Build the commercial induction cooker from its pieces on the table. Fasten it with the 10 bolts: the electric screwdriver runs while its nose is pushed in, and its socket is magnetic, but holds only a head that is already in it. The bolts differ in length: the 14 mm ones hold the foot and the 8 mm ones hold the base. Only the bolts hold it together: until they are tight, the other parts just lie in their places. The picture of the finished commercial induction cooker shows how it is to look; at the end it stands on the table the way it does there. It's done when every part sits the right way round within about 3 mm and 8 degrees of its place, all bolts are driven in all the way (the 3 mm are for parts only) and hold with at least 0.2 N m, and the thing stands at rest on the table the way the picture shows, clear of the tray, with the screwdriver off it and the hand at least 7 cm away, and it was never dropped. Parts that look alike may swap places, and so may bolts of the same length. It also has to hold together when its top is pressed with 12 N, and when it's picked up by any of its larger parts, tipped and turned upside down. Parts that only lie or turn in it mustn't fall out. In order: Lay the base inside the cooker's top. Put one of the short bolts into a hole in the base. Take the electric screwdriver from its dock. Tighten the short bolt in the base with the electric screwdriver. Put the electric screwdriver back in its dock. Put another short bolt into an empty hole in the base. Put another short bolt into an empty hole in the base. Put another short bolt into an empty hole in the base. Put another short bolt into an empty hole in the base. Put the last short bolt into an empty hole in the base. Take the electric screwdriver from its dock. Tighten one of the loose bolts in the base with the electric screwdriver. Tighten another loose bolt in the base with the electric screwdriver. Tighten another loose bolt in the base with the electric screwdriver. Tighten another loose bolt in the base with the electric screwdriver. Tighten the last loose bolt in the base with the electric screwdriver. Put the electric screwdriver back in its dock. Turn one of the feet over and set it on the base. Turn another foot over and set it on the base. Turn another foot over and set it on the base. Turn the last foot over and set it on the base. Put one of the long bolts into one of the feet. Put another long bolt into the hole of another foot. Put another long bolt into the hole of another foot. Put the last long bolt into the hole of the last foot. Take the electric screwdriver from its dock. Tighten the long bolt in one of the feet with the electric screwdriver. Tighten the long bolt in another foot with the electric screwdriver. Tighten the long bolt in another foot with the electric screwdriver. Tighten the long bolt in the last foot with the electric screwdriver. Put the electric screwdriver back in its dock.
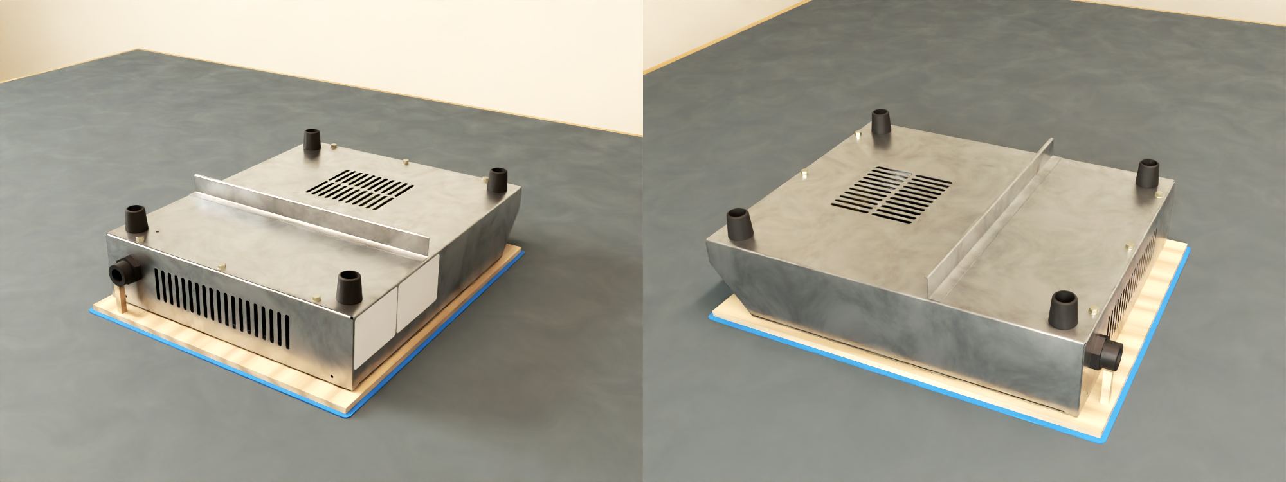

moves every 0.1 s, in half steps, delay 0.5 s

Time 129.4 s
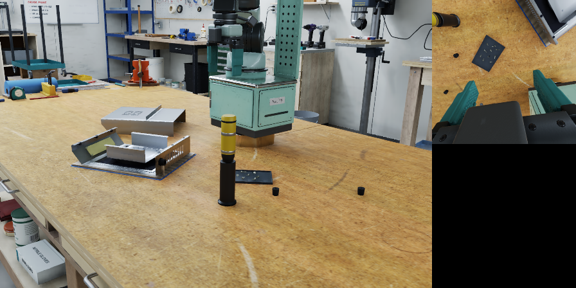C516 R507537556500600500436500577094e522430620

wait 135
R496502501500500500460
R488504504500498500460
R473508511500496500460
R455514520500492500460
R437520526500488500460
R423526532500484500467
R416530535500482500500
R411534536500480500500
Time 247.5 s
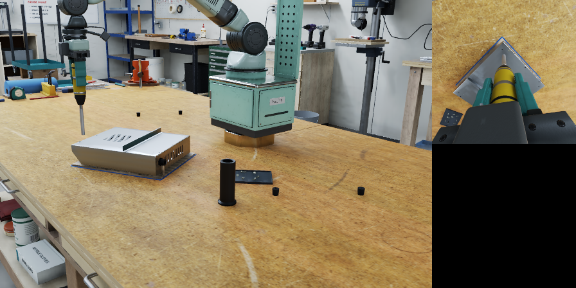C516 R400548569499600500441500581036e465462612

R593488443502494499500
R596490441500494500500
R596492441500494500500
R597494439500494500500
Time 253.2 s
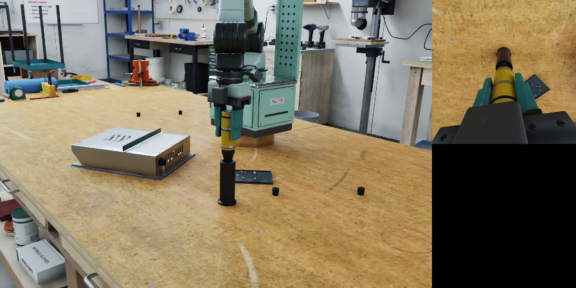C516 R509568501500600500423500564036e513469572

R498504501
R498504501
R500498500
hold
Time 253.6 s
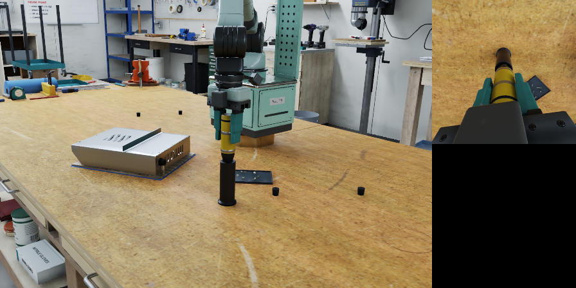C516 R509571501500600500423500564036e513470571

hold
R498498501
hold
hold
hold
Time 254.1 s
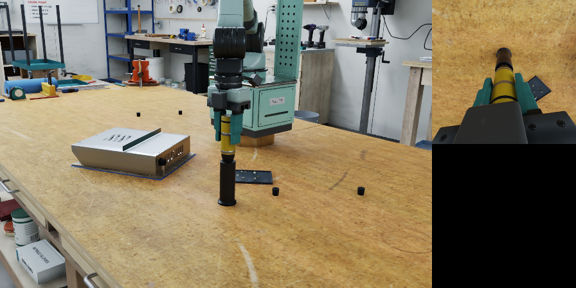C516 R509571501500600500423500564036e513471571

hold
R498500501501498502524
hold
hold
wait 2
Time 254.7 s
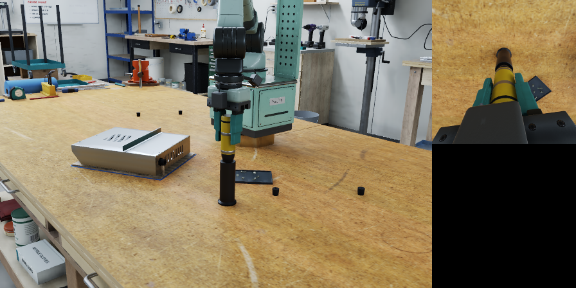C516 R509571501500600499423501564036e513471571

hold
R500498500
R500494500
R500486500
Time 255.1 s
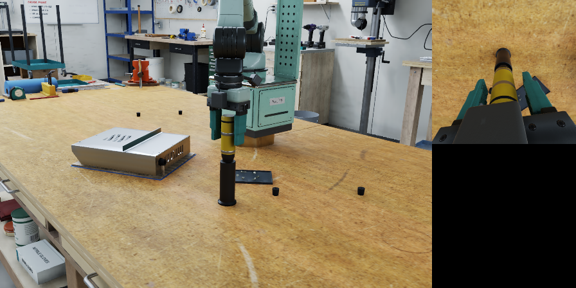C516 R509571501500600500422500563060e513471571

R500474500
R499458498
R499442498
R500432500
R501428502
R500432503
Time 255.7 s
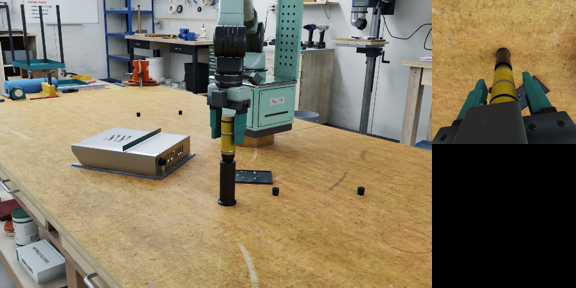C516 R509570501499600500422500563060e513470572

R500440500
R499454498
R502466499
R500480500
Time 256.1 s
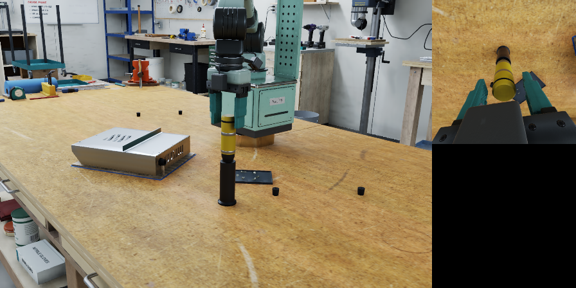C516 R509557501499600500422500563060e514463576

R501490502
R500498500
hold
hold
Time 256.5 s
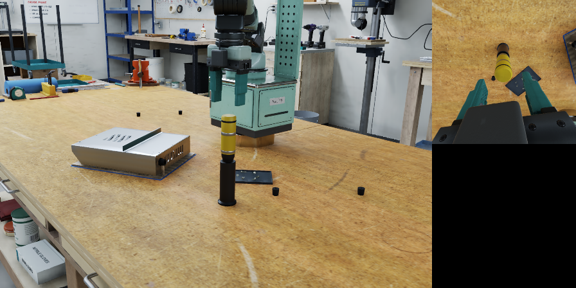C516 R509546501500600500422500563060e514460578

hold
hold
hold
hold
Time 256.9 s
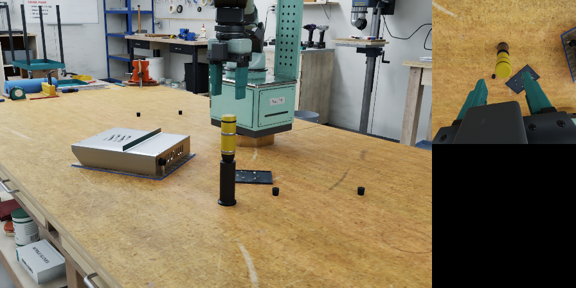C516 R509543501500600500422500563060e514459579

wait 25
R501502502500502500460
R502504509498502501460
R506510518497504502460
R513518533494510505468
R519526546491516507500
R523536558487522513500
R528542562485524517500
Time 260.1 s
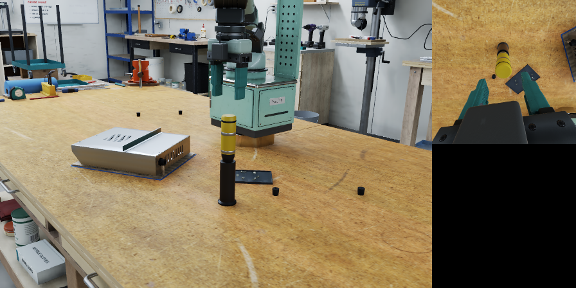C516 R509544501499600500423500564049e514460579

R530548565485526517500
R530552565486528518500
R527554560486528518500
R526556556488526520500
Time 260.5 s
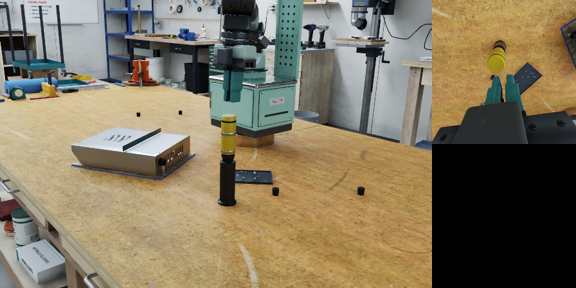C516 R512548509495600495428500570010e517453583

R525560552490526520500
R524564547490528520500
R526572546490528520500
R525572542492526522500
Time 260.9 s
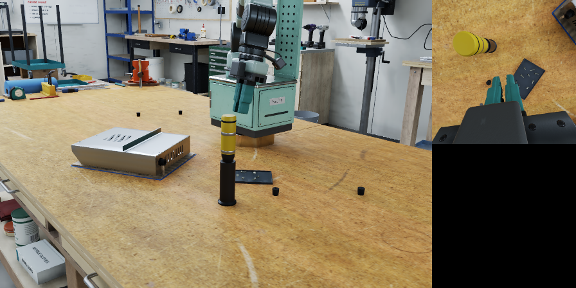C516 R519560523478597486445500584010e534446590

R524578537493526521500
R522582531493524521500
R518586524495520516500
R516584518497516512500
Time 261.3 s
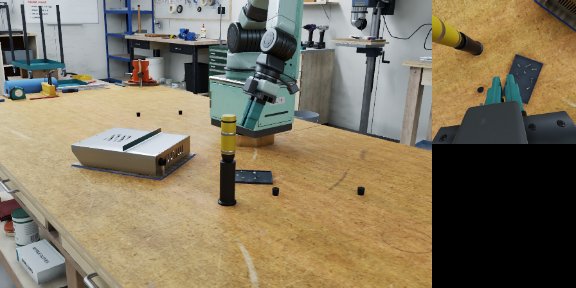C516 R523572533464592485460500592010e550450589

R510572510499510508500
R505556506
R502540503
R501526502500500500500
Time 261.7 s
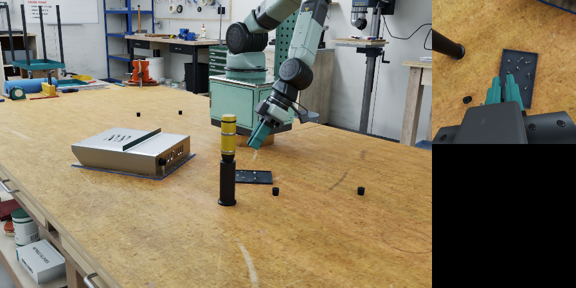C516 R528588540448585488477500597010e574467587

hold
R500504500
hold
R500500500
